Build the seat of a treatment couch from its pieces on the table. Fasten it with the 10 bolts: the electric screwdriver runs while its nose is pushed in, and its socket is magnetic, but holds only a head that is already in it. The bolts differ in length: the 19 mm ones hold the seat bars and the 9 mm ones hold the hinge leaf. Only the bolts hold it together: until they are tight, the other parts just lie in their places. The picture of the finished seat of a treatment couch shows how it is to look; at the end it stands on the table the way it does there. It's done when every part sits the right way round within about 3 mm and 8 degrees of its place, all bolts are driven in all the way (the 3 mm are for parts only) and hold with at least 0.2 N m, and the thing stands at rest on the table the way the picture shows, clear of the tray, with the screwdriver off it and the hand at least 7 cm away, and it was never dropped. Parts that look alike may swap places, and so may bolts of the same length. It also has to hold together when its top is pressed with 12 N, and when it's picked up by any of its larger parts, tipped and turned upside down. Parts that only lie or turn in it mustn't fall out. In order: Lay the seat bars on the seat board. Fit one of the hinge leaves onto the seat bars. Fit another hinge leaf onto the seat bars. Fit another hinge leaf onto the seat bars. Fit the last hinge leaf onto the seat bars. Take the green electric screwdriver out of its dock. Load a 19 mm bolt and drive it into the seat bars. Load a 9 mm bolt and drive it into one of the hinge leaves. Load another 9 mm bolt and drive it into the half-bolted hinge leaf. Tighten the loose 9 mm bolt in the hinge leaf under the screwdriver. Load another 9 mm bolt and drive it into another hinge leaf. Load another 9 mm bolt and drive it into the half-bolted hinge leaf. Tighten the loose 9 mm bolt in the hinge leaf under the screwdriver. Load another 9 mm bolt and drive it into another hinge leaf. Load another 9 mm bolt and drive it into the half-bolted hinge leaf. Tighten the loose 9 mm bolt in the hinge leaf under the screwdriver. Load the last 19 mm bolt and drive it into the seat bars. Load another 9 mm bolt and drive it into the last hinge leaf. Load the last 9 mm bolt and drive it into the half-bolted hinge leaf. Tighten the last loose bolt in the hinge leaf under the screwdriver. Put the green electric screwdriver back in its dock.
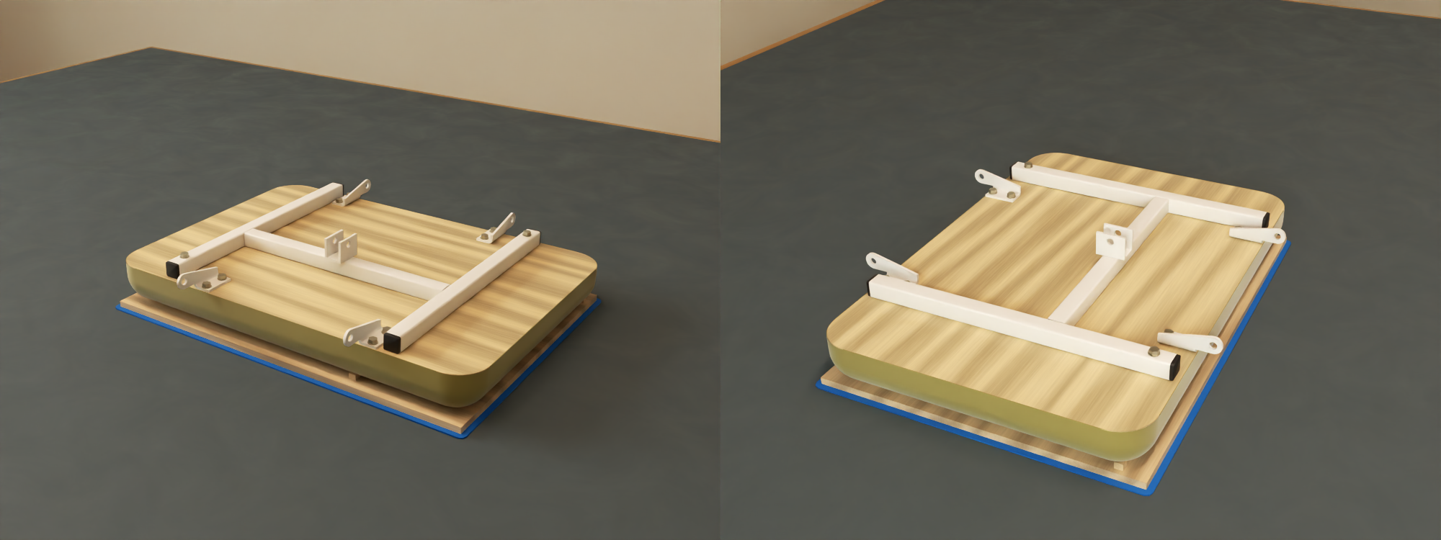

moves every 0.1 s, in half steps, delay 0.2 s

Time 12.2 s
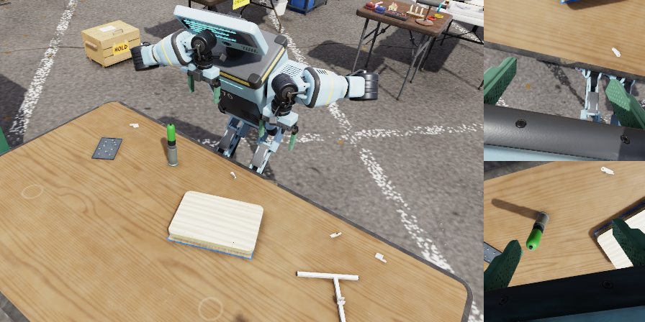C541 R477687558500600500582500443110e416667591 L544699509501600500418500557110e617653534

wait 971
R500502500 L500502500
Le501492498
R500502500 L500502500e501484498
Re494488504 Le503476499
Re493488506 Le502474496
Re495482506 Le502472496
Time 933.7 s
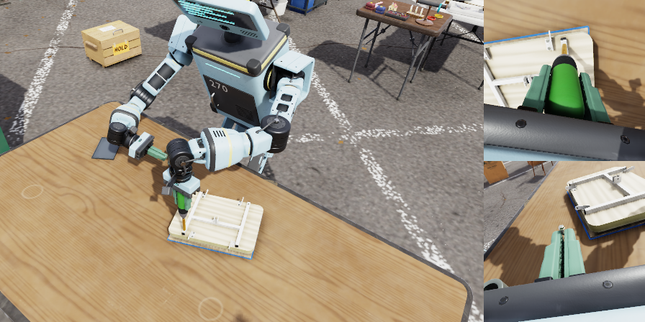C541 R443740527592524468467500406003e401731621 L468728455501600500417500556033e538674487

hold
hold
hold
hold
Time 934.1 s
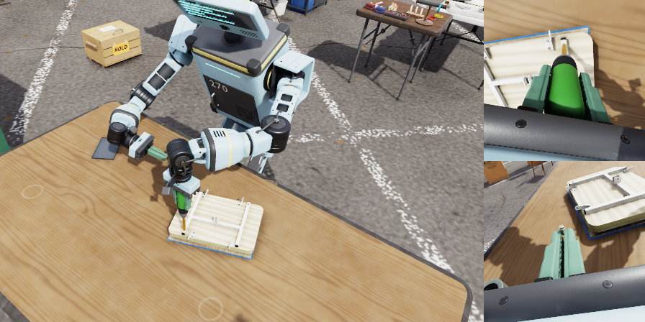C541 R443740527592524468467500406003e401731621 L469728455501600500417500556033e538674487

hold
L499506502
L501506503
L499504502
L500502500
L500502500
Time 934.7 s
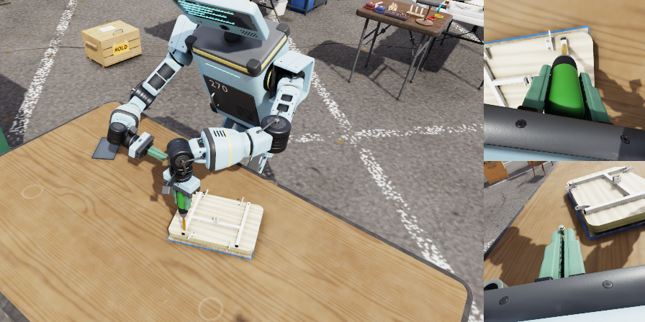C541 R443740527592524468467500406003e401731621 L469728455501600500417501556033e538674487

L500502500
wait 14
L500502500
L502496501
L501490503
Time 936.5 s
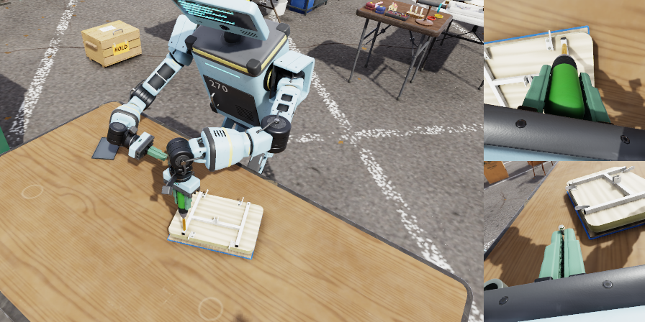C541 R443740527592524468467500406003e401731621 L469727455501600500417501556033e538673487

L499478513
L495464526
L486462546
L479466561
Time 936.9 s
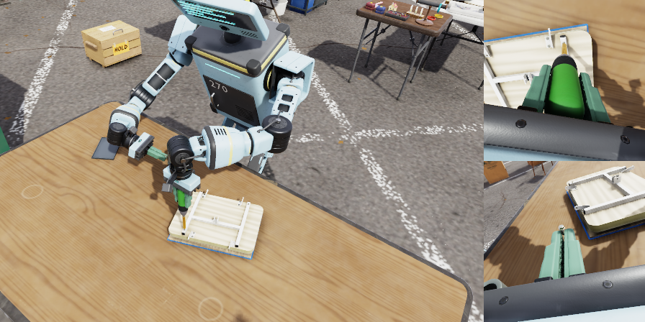C541 R442740526592524468467500406003e401731621 L468724457501600500417500556033e539673487

L472468573
L469468580e485482504
L465470583
L463472582
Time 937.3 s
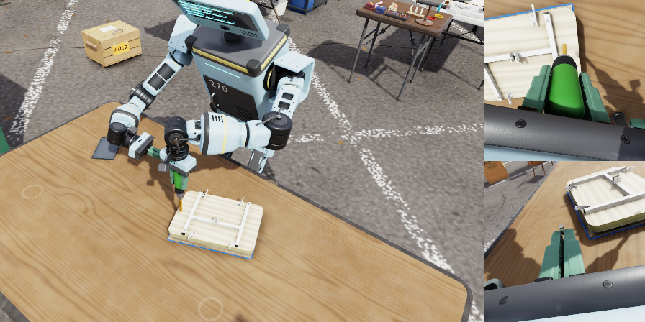C541 R442740527592524468467500406003e401731621 L462717473501600500417501556033e538669487

L465472583
L470470583
L471470584e468480512
L472472588
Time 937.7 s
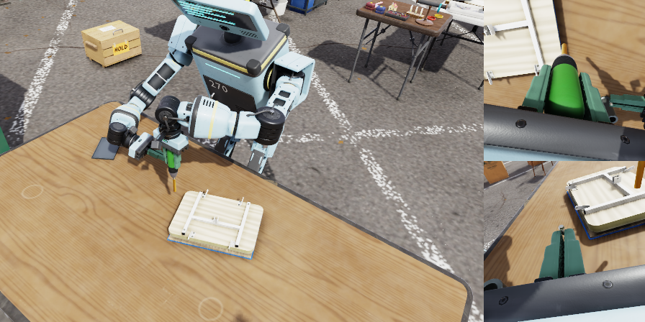C541 R442740527592524468467500406003e401731621 L456711489501600500417501556033e532667488

L470472587
L467470584
L467474579
L469476574e457480527
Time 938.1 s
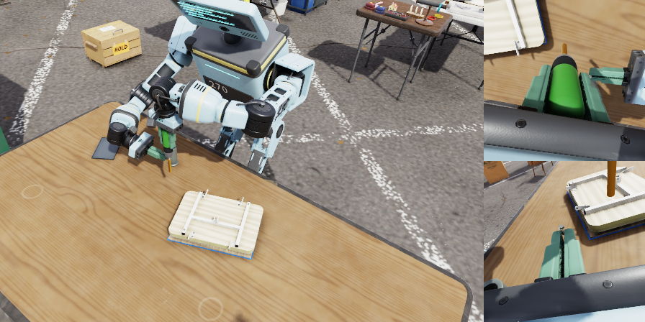C541 R442740527592524468467500406003e401731621 L448704510501600500417501556033e522662493

L476482559
L483492543
L491498525
L498500510
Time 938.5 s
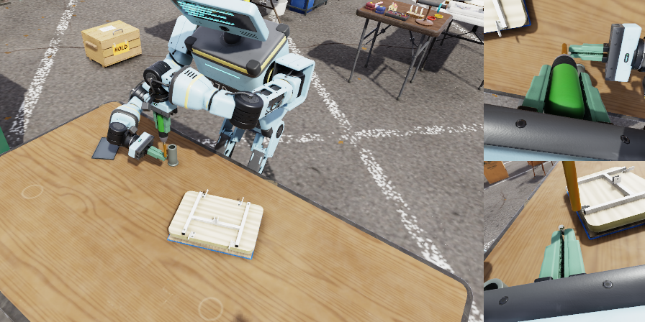C541 R442740527592524468467500406003e401731621 L443701522501600500417501556033e515660497

hold
L500500500
hold
hold
hold
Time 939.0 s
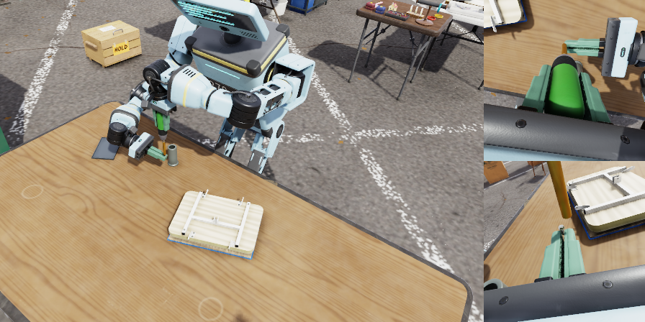C541 R442740527592524468467500406003e401731621 L442701524501600500417501556033e513660499

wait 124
L501500503
L501502507
L502504510
L503506512
L502508510
L500506504
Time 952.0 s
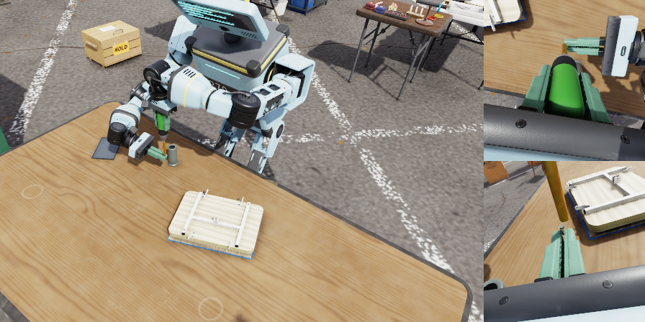C541 R442740527592524468467500406003e401731621 L442702526501600500417501556033e513660499

L499506502
L500506500
R500498500501500498500 L500508500
R500498500500500496500 L500506500
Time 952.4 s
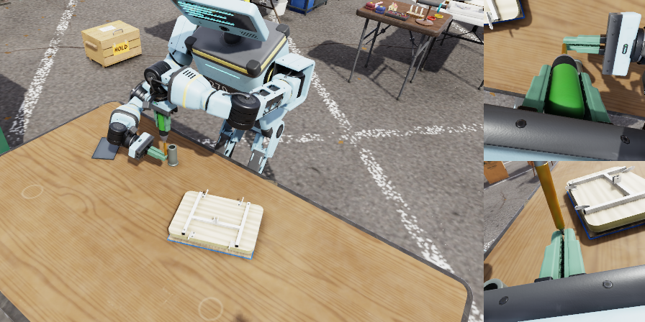C541 R442740527592524468467500406003e401731621 L442704527501600500417501556033e513661499

R501496498495500491500 L502504501
R501496498493500486500
R500496500493500482500
R502496501494500480500 L500504500
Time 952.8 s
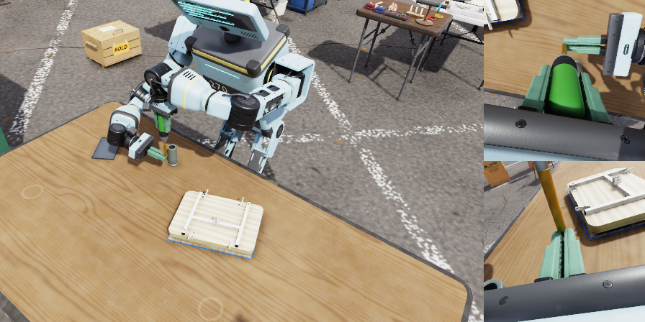C541 R443740527593519468467500406003e403733621 L442705527501600499417501556033e513662498

R503496499493500482500 L500506500
R501496498495500487500 L502508501
R500496500497500492500 L502510501
L502512501
